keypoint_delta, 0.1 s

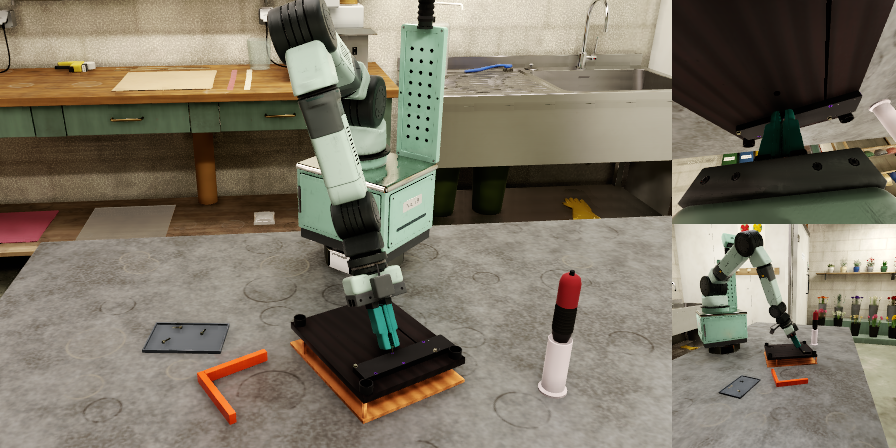R 90 636 942, 25 87 -42, 91 -7 41, 6. Camera 712, 0 40 92, 100 0 0

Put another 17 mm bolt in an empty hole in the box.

R500503500505500502495500498
